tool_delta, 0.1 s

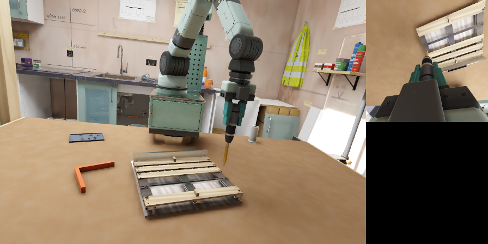R 177 166 656, -1 100 0, -98 -1 -18, 31. Camera 1160, 3 27 96, 99 -11 0

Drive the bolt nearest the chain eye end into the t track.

R515499516500500500469
